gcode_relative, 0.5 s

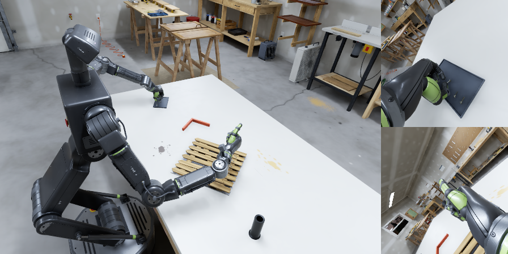R 587 -256 232, 25 96 11, 95 -26 15, 0, tips 67 94 79, 22 36 66, 6 32 58, -11 29 54, -27 35 68. L 541 480 10, 5 -2 -100, -86 -51 -3, 0, tips 17 -37 106, 19 -58 108, 6 -44 74, -10 -40 66, -22 -39 59. Base. Camera -54 -1002 942, 41 70 -59, 88 -48 4

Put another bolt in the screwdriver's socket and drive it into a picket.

T1 G91 G1 X0.1 Y0.0 Z-8.8 A0.0 B0.0 C0.0 S0.2
